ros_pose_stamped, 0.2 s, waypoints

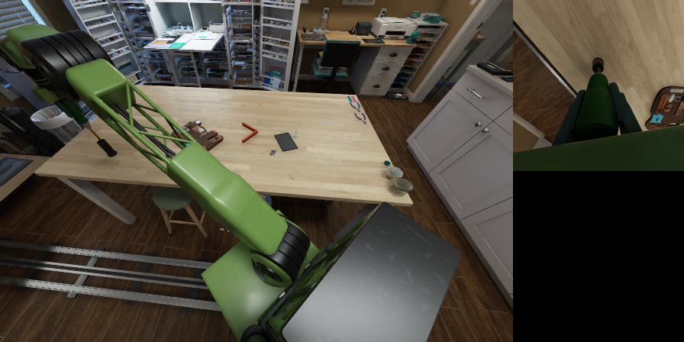R 1062 319 256, 3 1 -100, 42 -91 1, 37. Base. Camera -2 145 710, 48 -41 -78, -65 -76 0
pose: {position: {x: 1.0619, y: 0.3188, z: 0.2560}, orientation: {x: -0.976, y: -0.217, z: -0.017, w: 0.000}}
gripper: {position: 0.0367}
base: {forward: 0.0000, left: 0.0000, turn_left: 0.000}

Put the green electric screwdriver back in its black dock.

pose: {position: {x: 1.0621, y: 0.3195, z: 0.2307}, orientation: {x: -0.976, y: -0.218, z: -0.018, w: 0.000}}
gripper: {position: 0.0287}
base: {forward: 0.0001, left: 0.0001, turn_left: 0.000}
